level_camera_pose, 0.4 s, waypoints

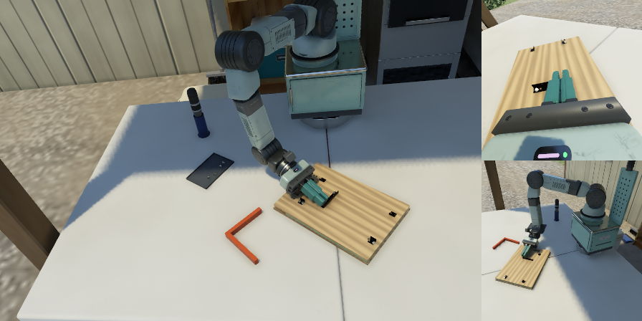R 93 849 733, 63 33 -70, -74 0 -67, 6. Camera 1654, -11 67 74, 99 16 0
R523712433563533430426500433006

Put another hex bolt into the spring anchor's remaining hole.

R523713433563533430426500433004
